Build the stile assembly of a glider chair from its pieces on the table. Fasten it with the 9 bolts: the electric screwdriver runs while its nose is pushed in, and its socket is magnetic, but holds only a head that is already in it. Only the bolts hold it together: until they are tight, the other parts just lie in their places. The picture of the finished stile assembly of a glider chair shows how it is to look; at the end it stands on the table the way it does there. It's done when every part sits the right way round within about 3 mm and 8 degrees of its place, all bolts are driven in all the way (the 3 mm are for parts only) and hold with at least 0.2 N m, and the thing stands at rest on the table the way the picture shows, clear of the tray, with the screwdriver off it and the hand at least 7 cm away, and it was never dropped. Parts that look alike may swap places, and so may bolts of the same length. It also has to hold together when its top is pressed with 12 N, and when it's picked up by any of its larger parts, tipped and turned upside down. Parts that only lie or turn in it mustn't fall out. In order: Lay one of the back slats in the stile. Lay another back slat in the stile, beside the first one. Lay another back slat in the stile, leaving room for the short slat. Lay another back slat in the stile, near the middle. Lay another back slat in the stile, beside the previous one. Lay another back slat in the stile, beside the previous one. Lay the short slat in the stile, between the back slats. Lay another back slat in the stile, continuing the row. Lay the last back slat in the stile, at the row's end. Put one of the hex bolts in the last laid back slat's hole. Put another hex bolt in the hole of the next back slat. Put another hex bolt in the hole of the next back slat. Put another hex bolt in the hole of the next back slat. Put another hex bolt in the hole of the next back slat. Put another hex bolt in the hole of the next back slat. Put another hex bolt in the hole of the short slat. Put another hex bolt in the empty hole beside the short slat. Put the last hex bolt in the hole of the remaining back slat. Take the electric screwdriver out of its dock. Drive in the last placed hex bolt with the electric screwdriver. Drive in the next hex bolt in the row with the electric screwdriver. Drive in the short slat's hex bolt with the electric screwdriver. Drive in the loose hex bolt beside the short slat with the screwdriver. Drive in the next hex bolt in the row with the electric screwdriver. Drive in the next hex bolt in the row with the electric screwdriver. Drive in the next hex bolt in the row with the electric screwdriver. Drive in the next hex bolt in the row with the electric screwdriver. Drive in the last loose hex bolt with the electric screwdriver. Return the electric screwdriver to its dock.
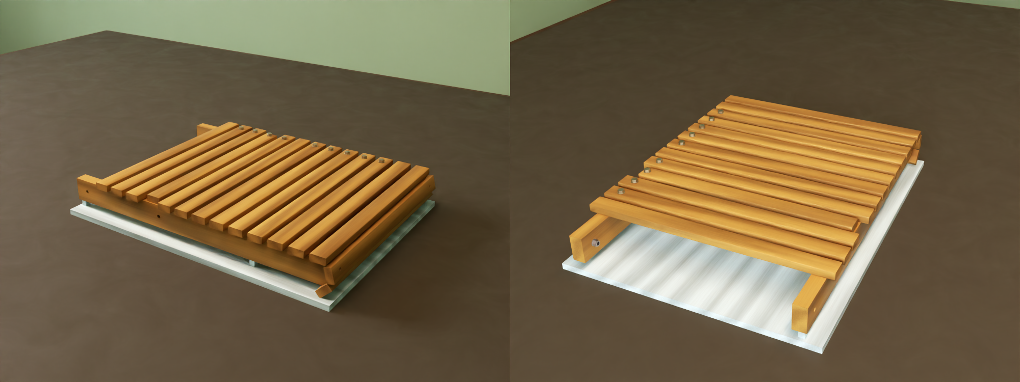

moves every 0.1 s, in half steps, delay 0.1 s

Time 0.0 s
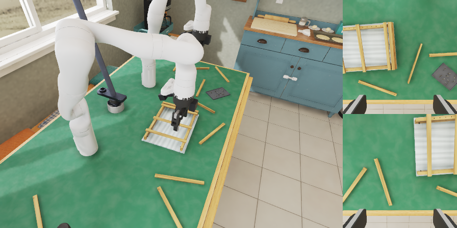C542 R517655399500600500541500591085e441565376 L539635499500600500540500592085e492552562

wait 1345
R499502498500500500493
R498512490500496500500
R497526480500492500479
R495546463500488500500
R491558452500484500484
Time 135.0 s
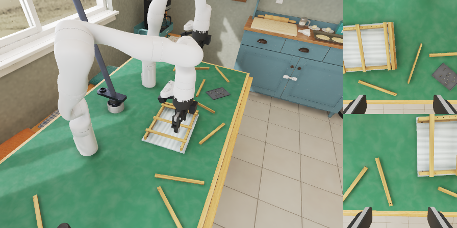C542 R516657397500600500538500592063e441565374 L539635499500600500540500592085e492551562

R490568444500480500500
R492570443500480500487
R491568446500480500500
R491558452500482500496
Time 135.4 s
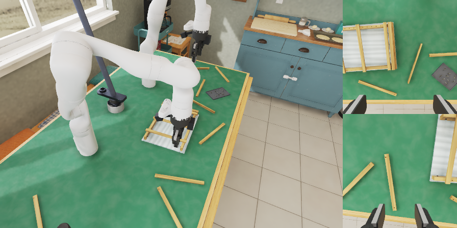C542 R515671386500600500525500597034e441570366 L539635499501600500540500592085e492551562

R493540464499488498500
R496526476499492498500
R498512490
hold
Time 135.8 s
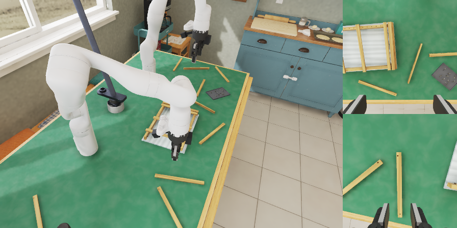C542 R513680378500600500516500599030e441574359 L539635499501600500540500592085e492551562

hold
hold
R500500500
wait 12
R502506499
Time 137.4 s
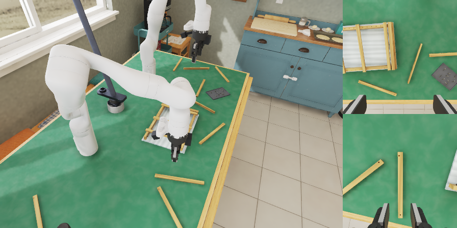C542 R513681378501600500515500599030e441574359 L539635499500600500540500592085e492551562

R506520500
R510542498
R516566498
R520586497501500502500
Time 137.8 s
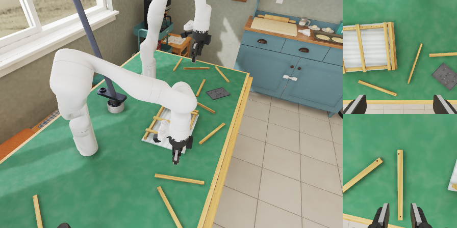C542 R514685378501600500515500599030e443576358 L539635499500600500540500592085e492551562

R522594501
R521594499
R519586499
R515578499
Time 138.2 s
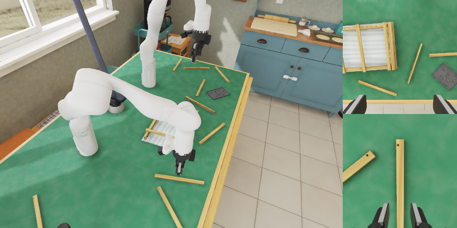C542 R519706377499600500515500599030e454586354 L539635499501600500540500592085e492551562

R506564500
R501552502
R502534499
R500524500
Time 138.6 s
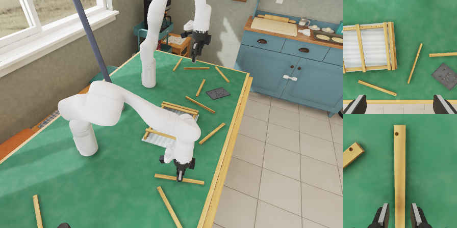C542 R520719377499600500515500599030e461593352 L539635499501600500540500592085e492551562

R500516500
R498512501
hold
R500500500500500500482
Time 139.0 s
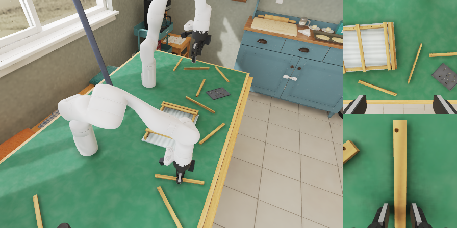C542 R520722377500600500515500599030e462595351 L539635499501600500540500592085e492551562

hold
hold
hold
hold
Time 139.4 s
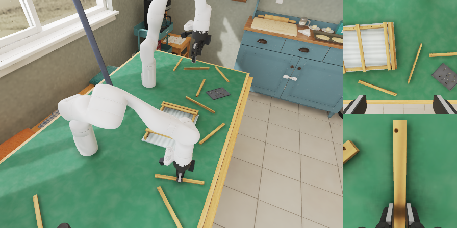C542 R520722377500600500515500599015e462595351 L539635499500600500540500592085e492552562

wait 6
Re505490515
hold
hold
hold
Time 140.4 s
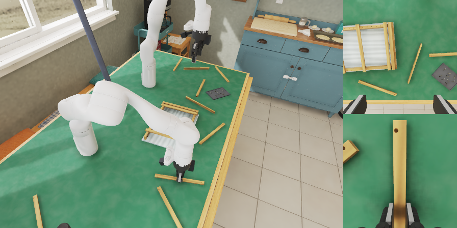C542 R520722377500600500515500599015e463594353 L539635499500600500540500592085e492552562

hold
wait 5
R500490500 L497502499496494501497
R500470500 L493508494489480506500
R501440504504508499500 L490514489479464512491
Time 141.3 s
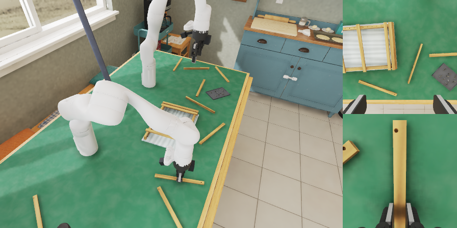C542 R520722377499600500515500599015e463594353 L539635499500600499538501592085e492551562

R502418512513524495500 L484518485471448519500
R501408519525542493500 L480520482465440528495
R501412525536556493500 L478520480465438532500
R502418533544564497500 L480520482467436538494
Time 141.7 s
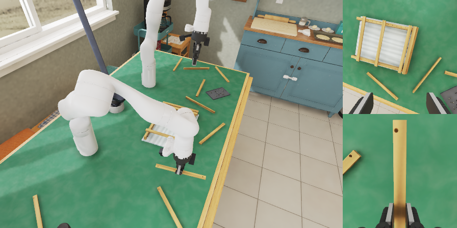C542 R521706379504600508531491595015e453586353 L535639496491597479505521598069e487550566

R503422544547568500500 L477518479469438543500
R500428553551568505500 L480522480471440549494
R497432561552566509500 L480522480471442553500
R496438565554562512500 L480524482472444557494
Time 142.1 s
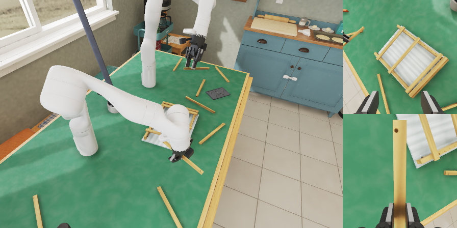C542 R521689388514593534570466563015e439582348 L531643491479585453455534582056e485550569

R498440571557560517500 L479522482475448560500
R498444575559558521500 L477520483477454566494
R497446573560554525500 L479522482479458570500
R496446576562550529500 L479524482479462571494
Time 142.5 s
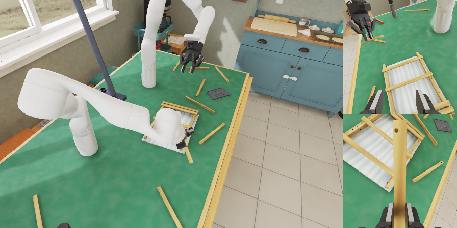C542 R520677402525577559592461512015e429582344 L526648488468564430417517553043e494552571

R497444573566548534500 L477522483482466573500
R498440575564542536500 L479522482483472576494
R498442571565538538500 L476522481484478578500
R496444572568532541500 L478522480484482578495
